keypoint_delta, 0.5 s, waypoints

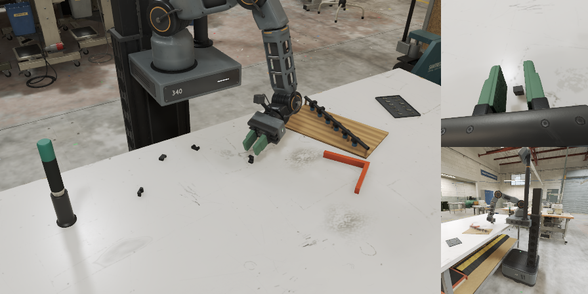R 87 677 990, -59 38 -72, -77 0 63, 25. Base. Camera 732, 0 57 82, 100 1 0

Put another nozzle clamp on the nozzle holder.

R500516499500500500500500500 B500500500
